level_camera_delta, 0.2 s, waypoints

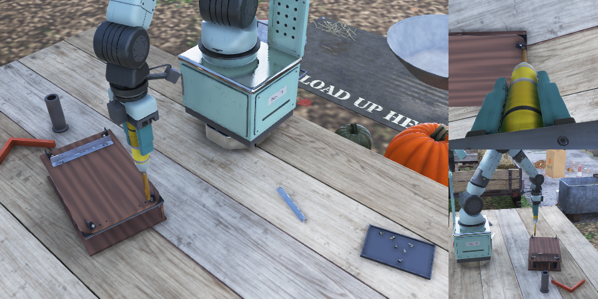R -178 620 735, 1 100 1, 68 0 -73, 34. Camera 871, -1 66 75, 100 1 0

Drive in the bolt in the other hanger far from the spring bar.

R499500497499500500466
